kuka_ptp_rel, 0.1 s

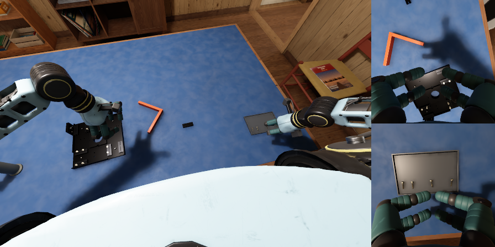R joints 21 113 -71 129 64 -29 131, 274 -443 800, 20 -2 -98, -7 -100 0, 6, tips 19 -11 109, 19 11 109, -19 10 109, -19 -11 109. L joints 60 61 -67 124 85 -87 40, 377 174 910, -6 -20 -98, -95 32 0, 26, tips 19 21 109, 19 -21 109, -19 -21 109, -19 21 109. Torso joints 687. Base. Camera 113 -15 1366, 43 -10 -90, -22 -97 0

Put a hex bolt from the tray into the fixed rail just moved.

R: PTP_REL {A1 0.11, A2 -2.34, A3 1.56, A4 -1.95, A5 1.12, A6 -1.81, A7 -1.07}
R: GRIP(5.9)
L: GRIP(26.1)
